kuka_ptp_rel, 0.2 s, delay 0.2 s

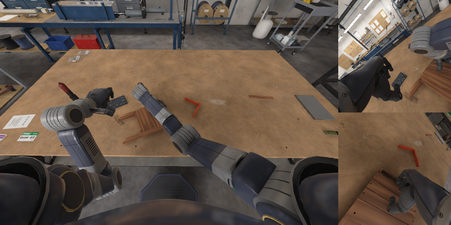R joints -38 56 -5 35 -21 -97 106, 539 81 56, -6 19 -98, 40 -89 -20, 26, tips 16 18 107, 16 75 107, 6 44 74, -10 41 66, -21 39 59. L joints 29 16 -8 133 19 -92 -9, 449 271 254, 35 0 -94, -94 0 -35, 27, tips 16 -18 106, 16 -76 107, 6 -44 74, -10 -40 66, -21 -39 60. Torso joints 579. Base. Head 0 55. Camera 105 2 670, 57 0 -82, 0 -100 0

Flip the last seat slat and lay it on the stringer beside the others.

R: PTP_REL {A1 1.96, A2 -0.63, A3 -0.05, A4 2.55, A5 -0.24, A6 -0.99, A7 -2.41}
R: GRIP(26.3)
L: GRIP(27.0)
